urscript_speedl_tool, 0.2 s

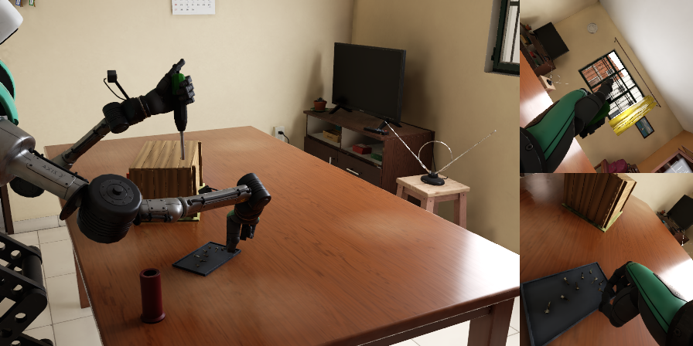R -73 572 1177, -18 98 -2, -10 0 100, 0, tips 19 40 106, 19 52 108, 6 45 62, -10 43 56, -22 42 51. L -166 191 1371, 90 -27 -34, -31 17 -94, 0, tips 67 -95 78, 21 -39 85, 5 -30 74, -11 -31 73, -29 -44 76. Base. Camera 582, 0 30 95, 100 0 0

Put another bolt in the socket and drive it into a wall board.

speedl(in_tool([0.031, 0.027, -0.105, -0.17, 0.42, 0.11]), a=5) # right
rq_move(255) # right
set_thumb([0.000, 0.000, 0.000]) # right
set_index([0.000, 0.000, 0.000]) # right
set_middle([0.000, 0.000, 0.000]) # right
set_ring([0.000, 0.000, 0.000]) # right
set_little([0.000, 0.000, 0.000]) # right
speedl(in_tool([0.058, 0.011, 0.039, -0.08, 0.00, -0.05]), a=5) # left
rq_move(255) # left
set_thumb([0.000, 0.000, 0.000]) # left
set_index([0.000, 0.000, 0.000]) # left
set_middle([0.000, 0.000, 0.000]) # left
set_ring([0.000, 0.000, 0.000]) # left
set_little([0.000, 0.000, 0.000]) # left
set_base([0.000, 0.000, 0.00])
